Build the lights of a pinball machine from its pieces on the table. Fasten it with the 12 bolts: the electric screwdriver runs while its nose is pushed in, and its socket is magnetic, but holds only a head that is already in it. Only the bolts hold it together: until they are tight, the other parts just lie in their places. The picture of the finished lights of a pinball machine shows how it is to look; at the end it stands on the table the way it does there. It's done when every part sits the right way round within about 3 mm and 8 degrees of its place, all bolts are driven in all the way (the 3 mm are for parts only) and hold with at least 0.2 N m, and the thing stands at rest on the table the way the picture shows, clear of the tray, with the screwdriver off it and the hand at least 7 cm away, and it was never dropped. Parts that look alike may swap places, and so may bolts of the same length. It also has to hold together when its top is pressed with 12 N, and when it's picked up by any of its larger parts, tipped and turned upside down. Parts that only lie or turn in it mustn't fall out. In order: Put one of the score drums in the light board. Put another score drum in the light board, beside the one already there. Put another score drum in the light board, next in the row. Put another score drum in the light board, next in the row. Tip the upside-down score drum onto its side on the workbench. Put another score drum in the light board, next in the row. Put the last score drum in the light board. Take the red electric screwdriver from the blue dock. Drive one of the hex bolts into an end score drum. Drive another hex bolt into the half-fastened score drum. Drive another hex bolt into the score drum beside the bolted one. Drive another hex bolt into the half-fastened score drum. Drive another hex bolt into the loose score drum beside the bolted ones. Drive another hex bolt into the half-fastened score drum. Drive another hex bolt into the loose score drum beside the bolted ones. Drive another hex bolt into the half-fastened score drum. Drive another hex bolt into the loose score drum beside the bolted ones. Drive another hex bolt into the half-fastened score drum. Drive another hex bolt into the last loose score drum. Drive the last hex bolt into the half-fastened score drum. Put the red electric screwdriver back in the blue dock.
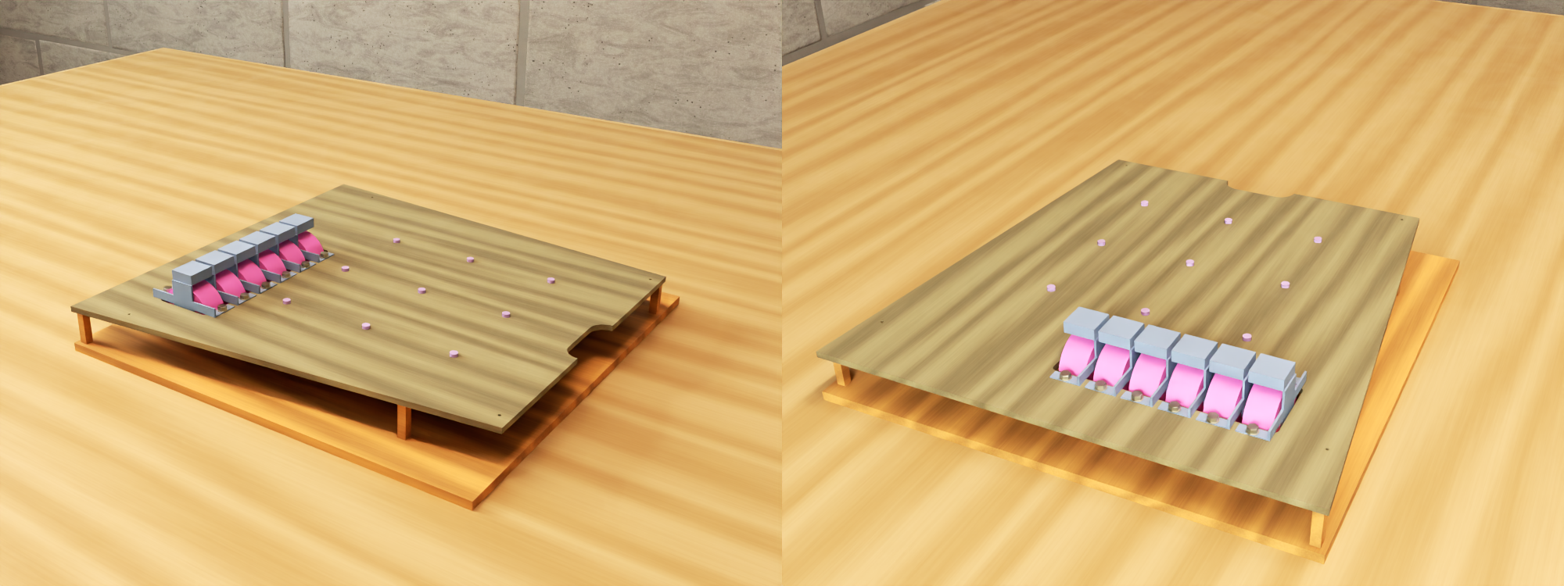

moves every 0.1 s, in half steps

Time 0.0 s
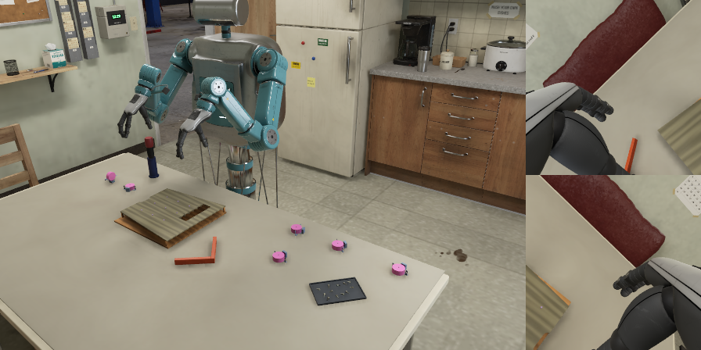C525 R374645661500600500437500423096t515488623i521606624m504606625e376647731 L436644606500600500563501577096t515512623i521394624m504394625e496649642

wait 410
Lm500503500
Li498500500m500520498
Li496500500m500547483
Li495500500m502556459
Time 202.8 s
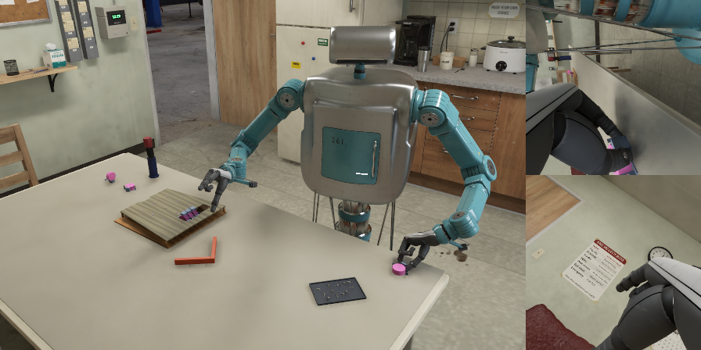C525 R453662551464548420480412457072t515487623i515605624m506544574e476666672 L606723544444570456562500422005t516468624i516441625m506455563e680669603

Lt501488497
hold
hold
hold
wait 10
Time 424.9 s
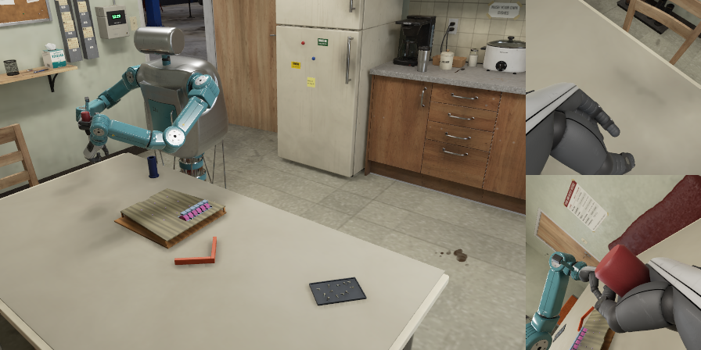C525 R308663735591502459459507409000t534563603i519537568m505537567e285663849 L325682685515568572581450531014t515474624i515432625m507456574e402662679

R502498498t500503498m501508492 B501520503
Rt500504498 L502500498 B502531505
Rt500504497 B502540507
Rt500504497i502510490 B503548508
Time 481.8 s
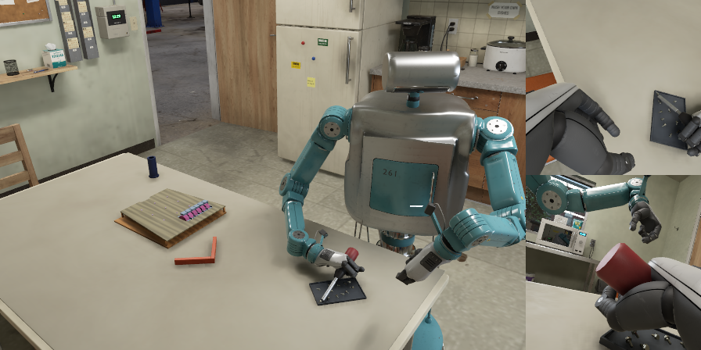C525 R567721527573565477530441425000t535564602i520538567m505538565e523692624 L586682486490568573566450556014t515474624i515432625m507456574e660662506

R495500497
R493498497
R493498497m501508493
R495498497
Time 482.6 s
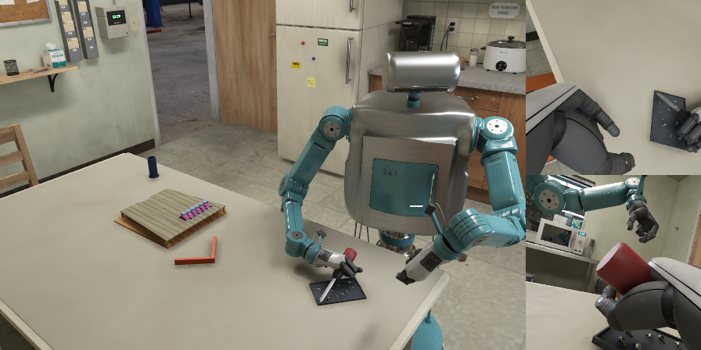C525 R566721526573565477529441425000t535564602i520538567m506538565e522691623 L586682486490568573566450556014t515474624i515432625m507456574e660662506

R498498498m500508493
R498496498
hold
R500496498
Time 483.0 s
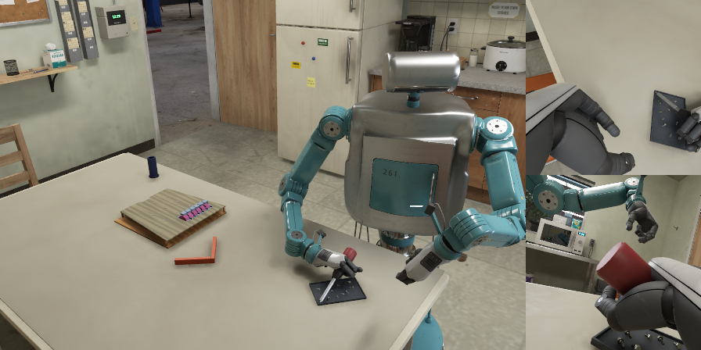C525 R566720526573565477529441425000t535564602i520538567m506538566e522691623 L586682486490568573566450556014t515474624i515432625m507456574e660662506

hold
hold
R498500500
R498502500i501510491
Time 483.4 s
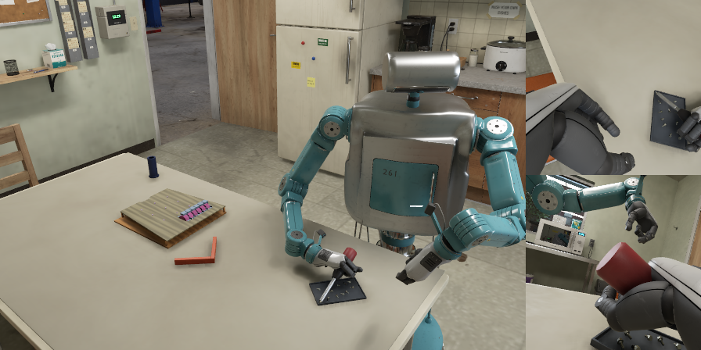C525 R566720526573565477529441425000t535564602i520538567m506538566e522691622 L586682486490568573566450556014t515474624i515432625m507456574e660662506

hold
hold
Rm499508493
hold
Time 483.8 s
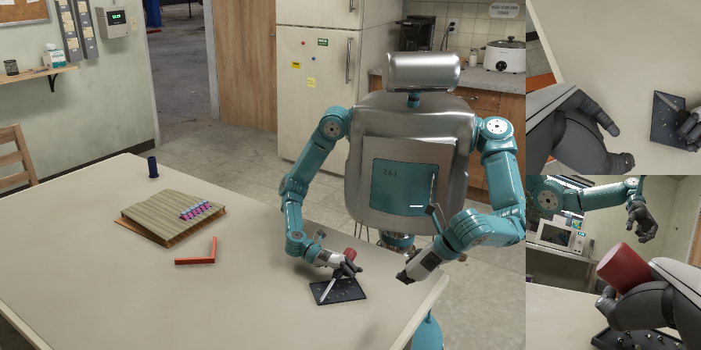C525 R566721526573565477529441425000t535564602i520538567m505538566e522691622 L586682486490568573566450556014t515474624i515432625m507456574e660662506

hold
hold
R498500498
hold
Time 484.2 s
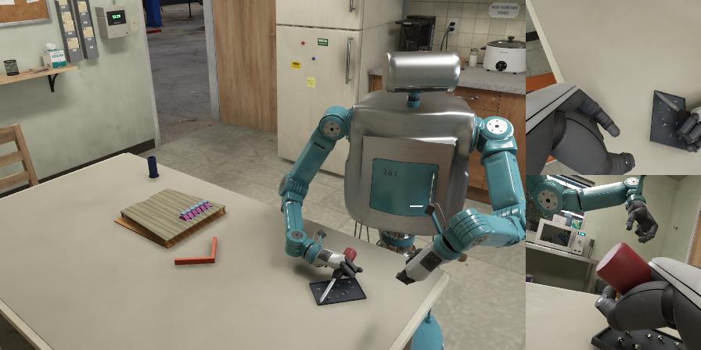C525 R566721526573565477529441425000t535564602i520538567m505538566e522692623 L586682486490568573566450556014t515474624i515432625m507456574e660662506

Rm501508493
hold
hold
hold
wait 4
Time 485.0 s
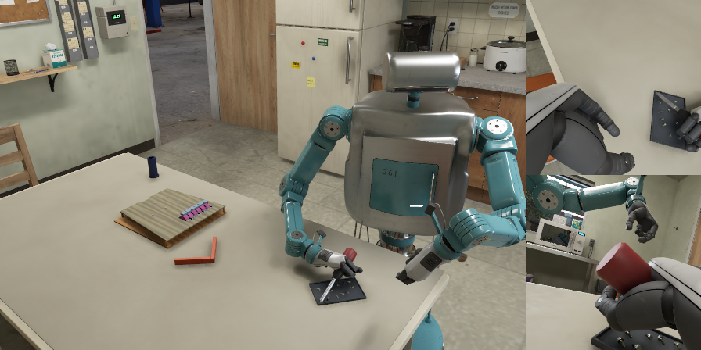C525 R566721526573565477529441425000t535564602i520538567m506538566e522692622 L586682486490568573566450556014t515474624i515432625m507456574e660662506

hold
hold
hold
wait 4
R498500500
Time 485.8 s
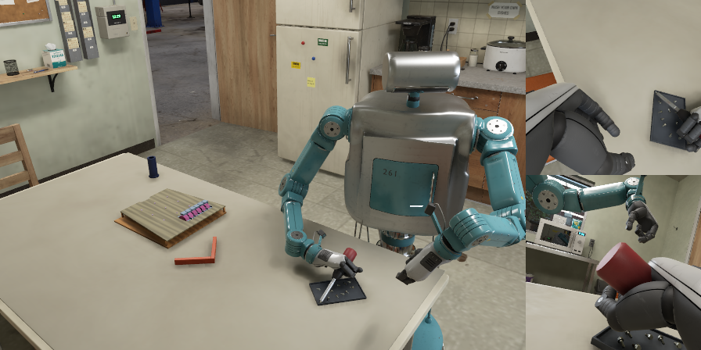C525 R566721526573565477529441425000t535564602i520538567m506538566e522692622 L586682486490568573566450556014t515474624i515432625m507456574e660662506

hold
R500498502
R503498504
R505498503
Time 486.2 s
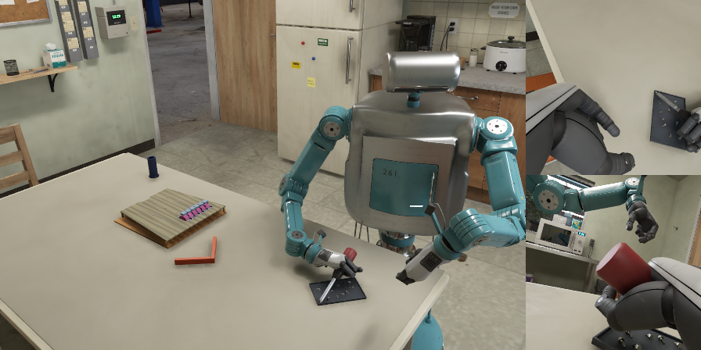C525 R566721526573565477529441425000t535564602i520538567m506538566e522691623 L586682486490568573566450556014t515474624i515432625m507456574e660662506

R505496505
R507496507
R505496507
R505496505
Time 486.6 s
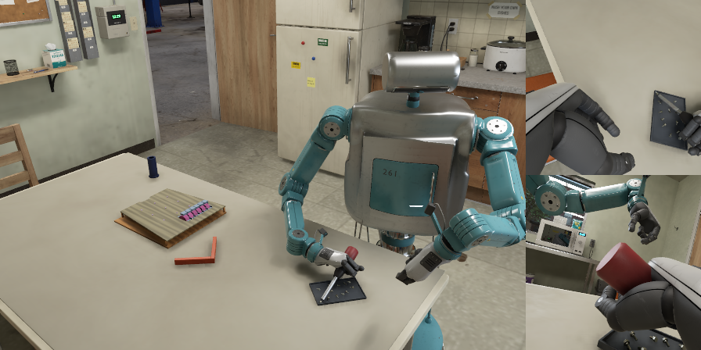C525 R567720527573565477529441425000t535564602i520538567m506538566e523691624 L586682486490568573566450556014t515474624i515432625m507456574e660662506

hold
hold
Rm500508493
hold
hold
hold
hold
hold
hold
hold
hold
Ri501510492
hold
hold
hold
hold
hold
hold
Ri502509491
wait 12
Ri501509491
hold
hold
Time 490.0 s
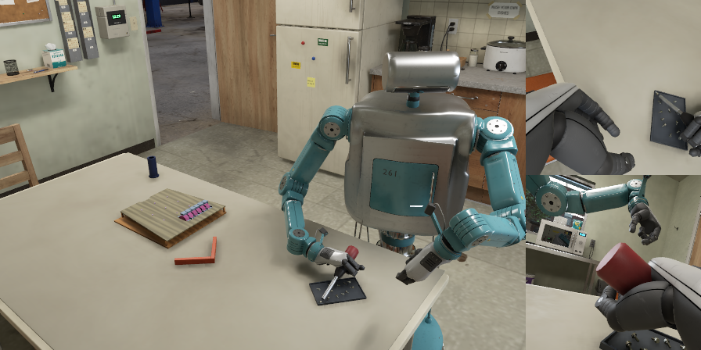C525 R567720527573565478529441425000t535564602i520538567m505538566e523691624 L586682486490568573566450556014t515474624i515432625m507456574e660662506

hold
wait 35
R503500491500508502500e501500504
R509504482500516502500
R512506478500520502500
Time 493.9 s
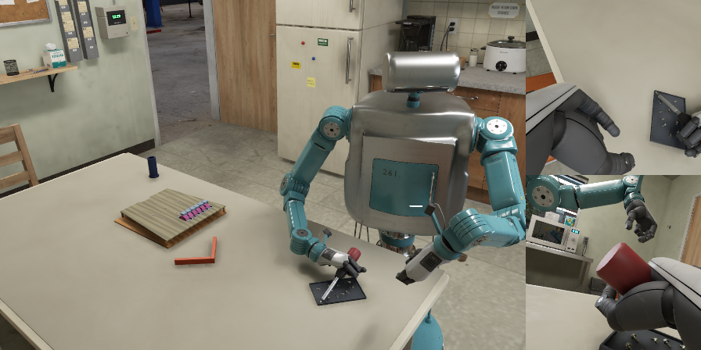C525 R569721525571565472524441423000t535564602i520538567m505538566e524692625 L586682486490568573566450556014t515474624i515432625m507456574e660662506

R512506478500520502500
R506504487500514502500
R503500495
R500500500
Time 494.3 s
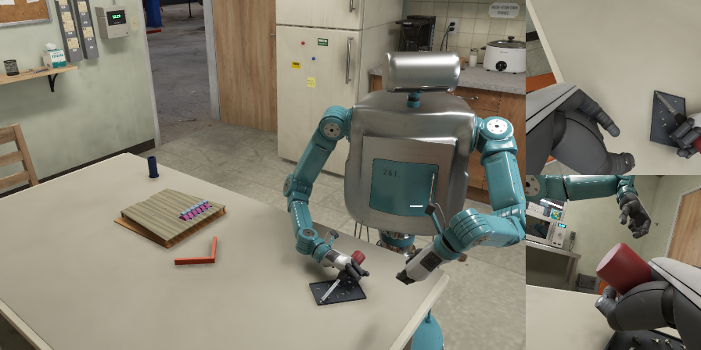C525 R570721522568566467518442421000t535564602i520538567m505538565e527693626 L586682486490568573566450556014t515474624i515432625m507456574e660662506

hold
R498500500500500500500
hold
hold
hold
hold
Ri502509491
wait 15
Ri501509491
R498498498
R495498497
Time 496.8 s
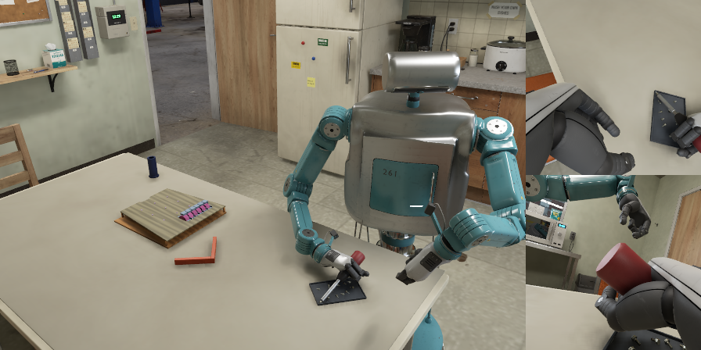C525 R570721522568566467518441421000t535564602i520538567m505538565e527693625 L586682486490568573566450556014t515474624i515432625m507456574e660662506

R495498497
R495498497
hold
R496498499
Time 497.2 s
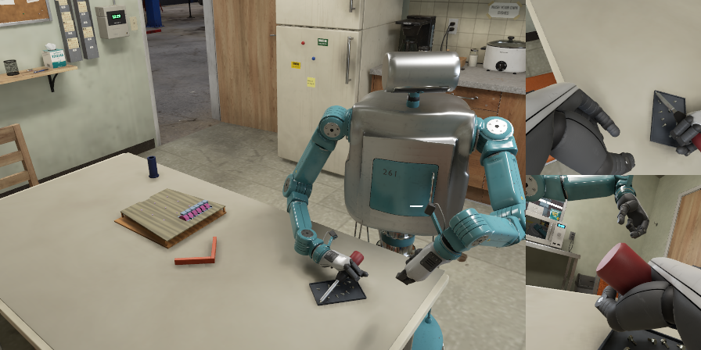C525 R569721521568565467518441421000t535564602i520538567m505538565e526693625 L586682486490568573566450556014t515474624i515432625m507456574e660662506

R496498499
R498498498500500500500m501508493
R498498498
R498496498
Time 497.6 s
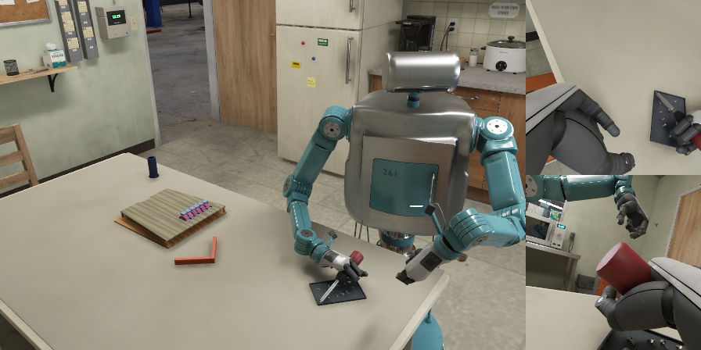C525 R568721521568565467518441421000t535564602i520538567m506538566e526693625 L586682486490568573566450556014t515474624i515432625m507456574e660662506

R498496500
R498496500
R498498500
Rm500508493
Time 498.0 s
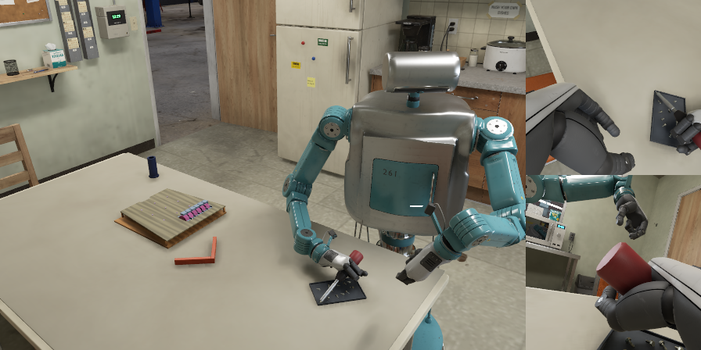C525 R568720521568565467518441421000t535564602i520538567m506538566e526693625 L586682486490568573566450556014t515474624i515432625m507456574e660662506

hold
R498502498
hold
hold
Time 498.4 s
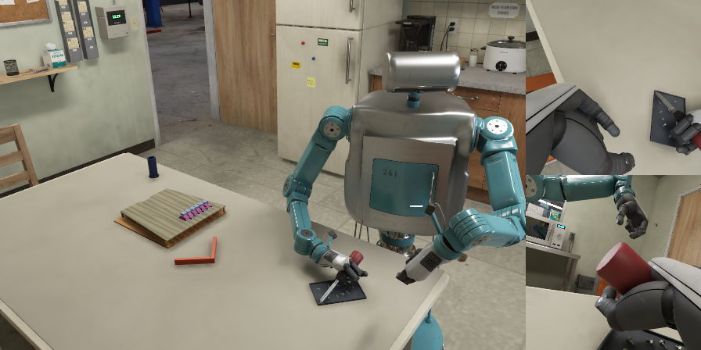C525 R568721521568565467518441421000t535564602i520538567m506538566e526693625 L586682486490568573566450556014t515474624i515432625m507456574e660662506

hold
Rm500508493
hold
Ri501510492
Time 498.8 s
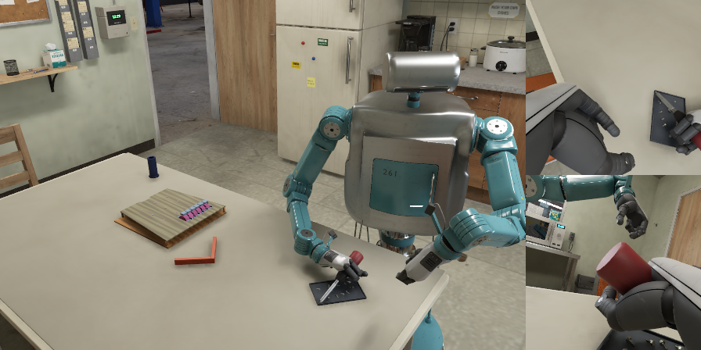C525 R568721521568565467518441421000t535564602i520538567m506538566e526693625 L586682486490568573566450556014t515474624i515432625m507456574e660662506

hold
hold
hold
hold
hold
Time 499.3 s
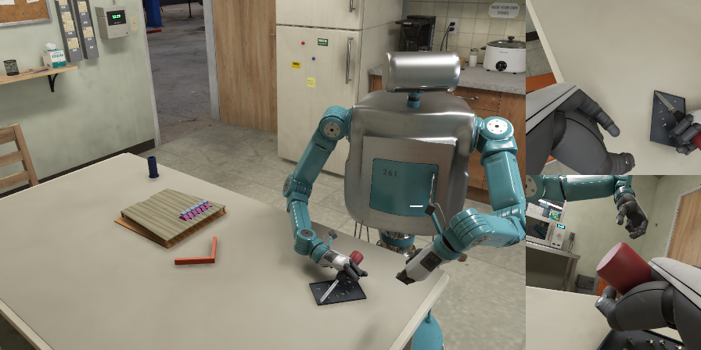C525 R568721521568565467518441421000t535564602i520538567m506538566e526693625 L586682486490568573566450556014t515474624i515432625m507456574e660662506

hold
hold
hold
hold
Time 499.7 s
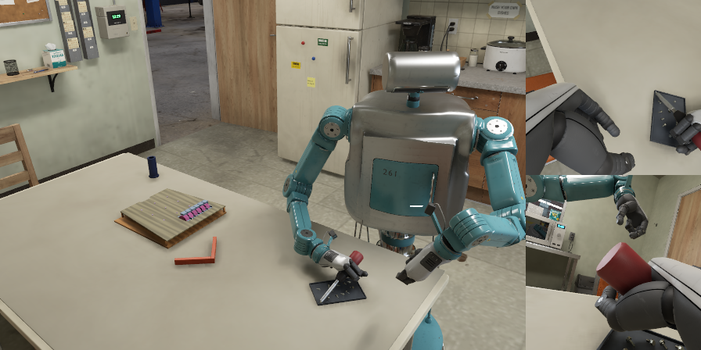C525 R568721521568565467518441421000t535564602i520538567m506538566e526693625 L586682486490568573566450556014t515474624i515432625m507456574e660662506

hold
Ri502509491
hold
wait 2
Rm499508492
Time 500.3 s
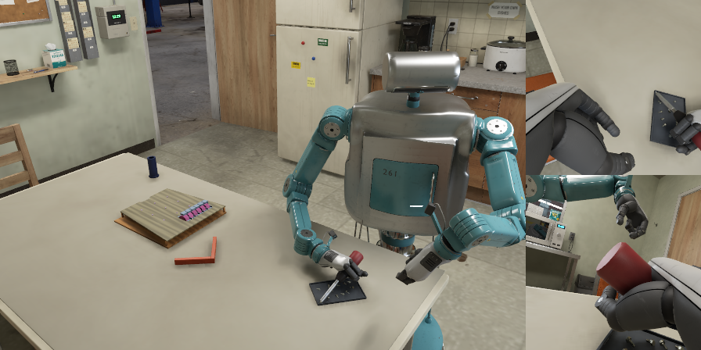C525 R568721521568565467518441421000t535564602i520538567m506538566e526693625 L586682486490568573566450556014t515474624i515432625m507456574e660662506

hold
hold
R498500500
R500498502m500508493
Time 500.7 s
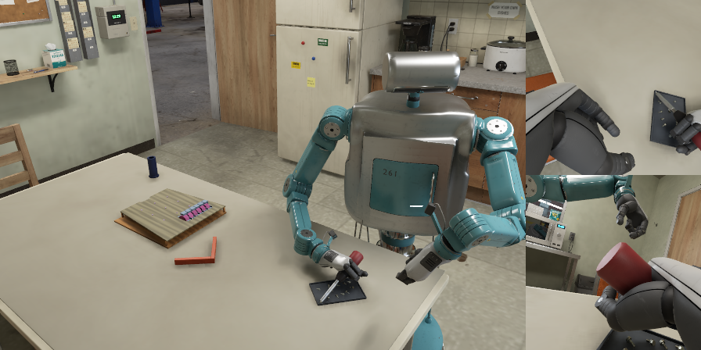C525 R568721521568565467518441421000t535564602i520538567m505538565e526693625 L586682486490568573566450556014t515474624i515432625m507456574e660662506

R503496504
R503496506i501510491m501508493
R505496507
R507496507
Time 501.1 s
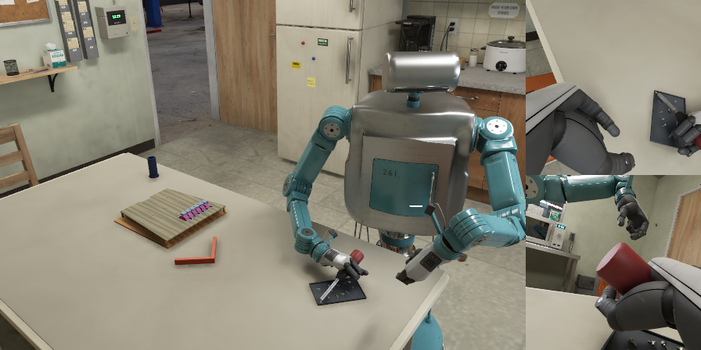C525 R569720522568565467518441421000t535564602i520538567m505538565e526693626 L586682486490568573566450556014t515474624i515432625m507456574e660662506

R507496505
R505496503
hold
R500498502
